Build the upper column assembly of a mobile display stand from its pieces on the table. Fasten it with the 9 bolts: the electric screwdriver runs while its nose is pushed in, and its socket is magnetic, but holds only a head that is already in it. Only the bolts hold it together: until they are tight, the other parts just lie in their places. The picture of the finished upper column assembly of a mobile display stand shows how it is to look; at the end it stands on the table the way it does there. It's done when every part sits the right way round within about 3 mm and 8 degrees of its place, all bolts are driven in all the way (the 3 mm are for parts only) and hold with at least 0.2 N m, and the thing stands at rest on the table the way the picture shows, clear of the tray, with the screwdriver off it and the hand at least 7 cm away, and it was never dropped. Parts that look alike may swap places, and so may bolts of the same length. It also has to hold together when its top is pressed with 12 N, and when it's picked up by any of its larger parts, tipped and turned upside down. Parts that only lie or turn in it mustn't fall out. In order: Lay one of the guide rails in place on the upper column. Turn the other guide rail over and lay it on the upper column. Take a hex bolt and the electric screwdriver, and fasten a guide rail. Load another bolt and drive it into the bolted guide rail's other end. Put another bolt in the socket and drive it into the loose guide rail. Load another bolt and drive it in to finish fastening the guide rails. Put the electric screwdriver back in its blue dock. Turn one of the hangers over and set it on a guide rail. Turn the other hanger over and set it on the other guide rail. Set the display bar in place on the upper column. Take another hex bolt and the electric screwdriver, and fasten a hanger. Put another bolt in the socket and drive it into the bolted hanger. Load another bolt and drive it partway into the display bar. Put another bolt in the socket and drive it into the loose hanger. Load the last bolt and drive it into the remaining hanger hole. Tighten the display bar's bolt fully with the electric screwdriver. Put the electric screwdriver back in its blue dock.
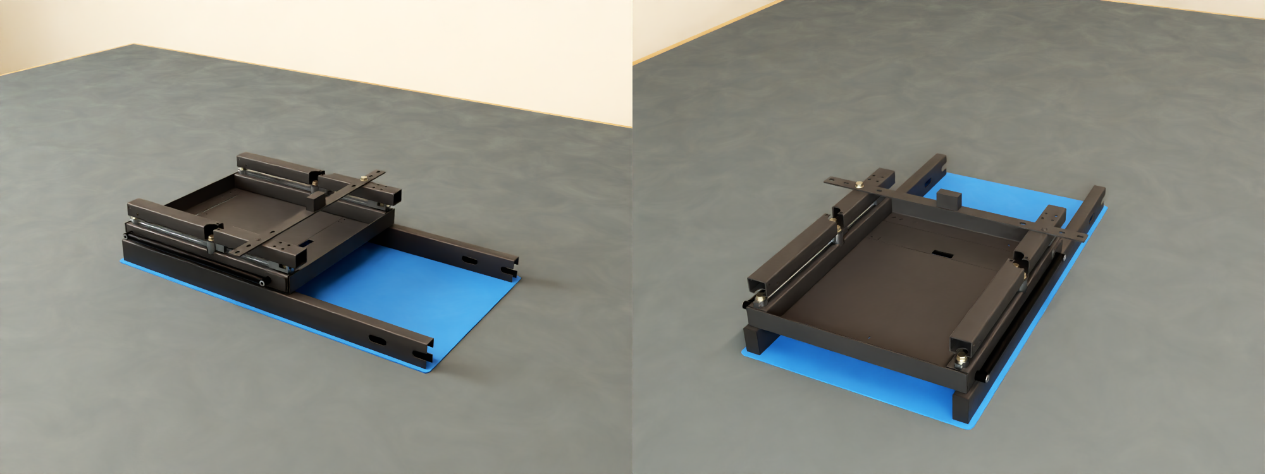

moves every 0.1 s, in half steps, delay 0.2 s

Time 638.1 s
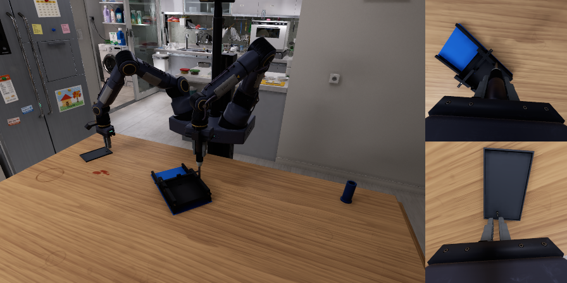C528 R357673559500600500419501559011e403552547 L491635478500600499593500462032e551532505

hold
hold
hold
L503506503
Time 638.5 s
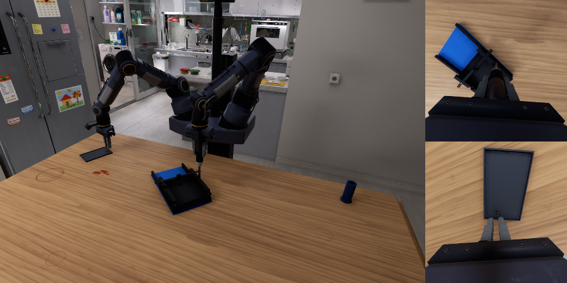C528 R357673559500600500419501559011e403552547 L491635478500600499593500462032e551532505

hold
hold
hold
L503506503
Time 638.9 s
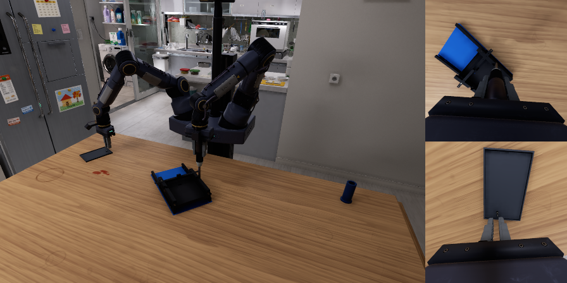C528 R357673559500600500419501559011e403552547 L491635478500600499593500462032e551532505

hold
hold
hold
L503506503
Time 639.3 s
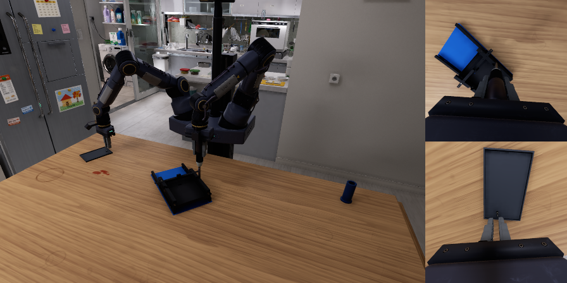C528 R357673559500600500419501559011e403552547 L491635478500600499593500462032e551532505

hold
hold
hold
L503506503
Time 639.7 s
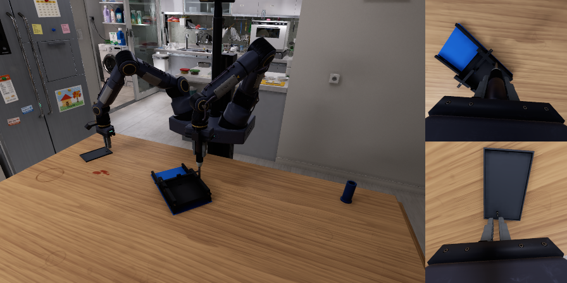C528 R357673559500600500419501559011e403552547 L491635478500600499593500462032e551532505

hold
hold
L503506503
hold
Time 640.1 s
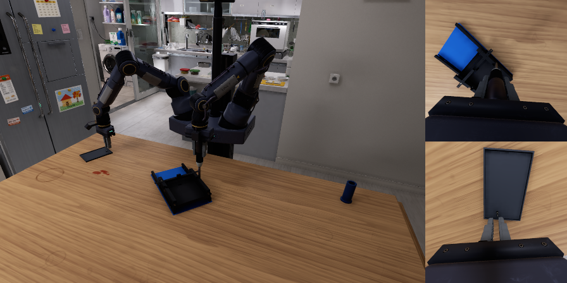C528 R357673559500600500419501559011e403552547 L491635478500600499593500463032e551532505

hold
hold
hold
hold
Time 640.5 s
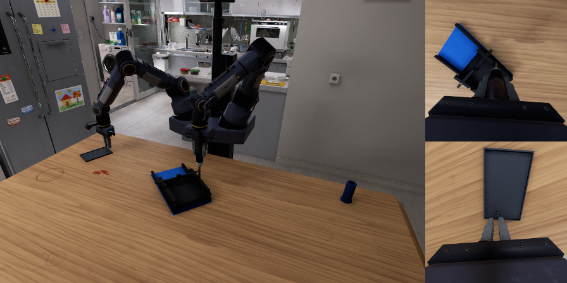C528 R357673559500600500419501559011e403552547 L491635478500600499593500462032e551532505

hold
hold
hold
hold
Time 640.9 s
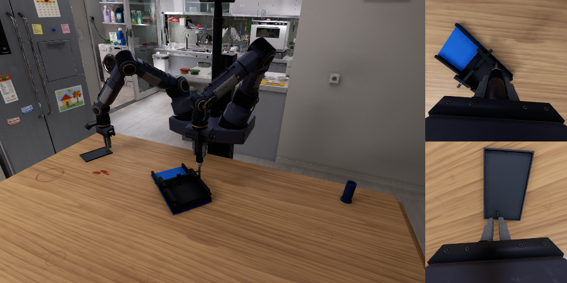C528 R357673559500600500419501559011e403552547 L491635478500600499593500462032e551532505

hold
hold
hold
R500500500
